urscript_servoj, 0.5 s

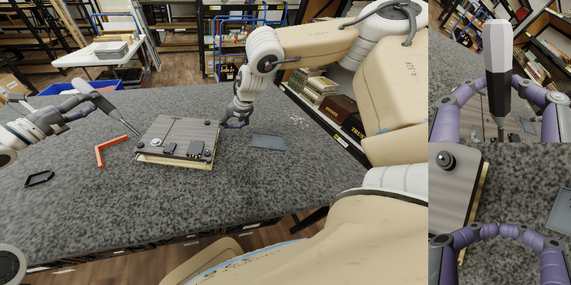R joints 124 44 -117 111 -73 0 -91, 461 -324 864, 31 -6 -95, -40 -91 -8, 0, tips 0 -8 130, 0 6 130. L joints 56 2 11 69 -71 -19 163, 629 80 1016, 56 -83 -1, -56 -39 73, 25, tips 0 21 145, 0 -21 146. Torso joints 370. Base. Head -29 46. Camera 108 -40 1240, 61 -34 -72, -49 -87 0
servoj([2.1703, 0.7618, -2.0371, 1.9288, -1.2688, 0.0051, -1.5902]) # right
rq_move(255) # right
set_thumb([0.000, -0.008, 0.130]) # right
set_index([0.000, 0.006, 0.130]) # right
servoj([0.9822, 0.0435, 0.1952, 1.1982, -1.2460, -0.3320, 2.8399]) # left
rq_move(205) # left
set_thumb([0.000, 0.021, 0.145]) # left
set_index([0.000, -0.021, 0.146]) # left
set_torso([0.370])
set_base([0.000, 0.000, 0.0000])
set_head([-0.5128, 0.7964])

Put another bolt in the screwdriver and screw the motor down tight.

servoj([2.1653, 0.6423, -1.9881, 1.9742, -1.1876, -0.0724, -1.6739]) # right
set_thumb([0.000, -0.005, 0.128]) # right
set_index([0.000, 0.002, 0.128]) # right
servoj([0.9554, 0.0342, 0.1973, 1.2224, -1.2431, -0.3336, 2.8406]) # left
rq_move(235) # left
set_thumb([0.000, -0.009, 0.130]) # left
set_index([0.000, 0.023, 0.120]) # left
set_torso([0.372])
